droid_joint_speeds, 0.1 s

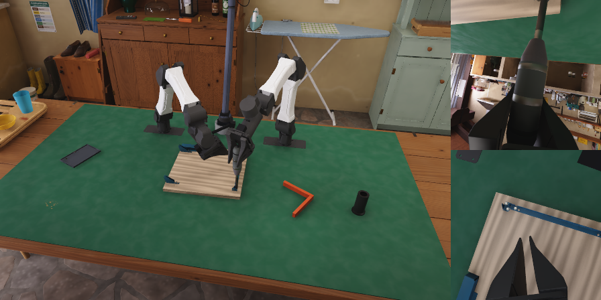R joints 41 27 90 57 61 102, 296 62 81, -26 43 -87, 86 51 0, 12. L joints 24 -3 118 5 90 0, 464 120 159, 79 -35 -50, 40 92 0, 35. Camera 1441 267 916, -80 -15 -58, -18 98 0

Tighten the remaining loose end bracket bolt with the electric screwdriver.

[0.00, 0.00, 0.00, 0.00, 0.00, 0.00, 0.83, 0.00, 0.00, 0.00, 0.00, 0.00, 0.00, 0.67]
